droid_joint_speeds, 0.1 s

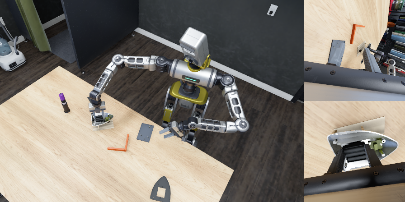R joints 78 79 -100 73 95 -66 139, 395 -564 846, 4 1 -100, -55 83 -2, 48. L joints 68 34 -86 112 55 -37 -77, 438 -59 950, 33 -74 -59, 13 -58 80, 44. Torso joints 424. Base. Camera 1229 82 2222, -62 -19 -76, -34 94 5

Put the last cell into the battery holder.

[-0.01, -0.01, 0.00, -0.01, 0.01, 0.01, -0.01, 0.43, 0.00, 0.00, 0.00, 0.00, 0.00, 0.00, 0.00, 0.60, 0.000, 0.000, 0.000, 0.00]
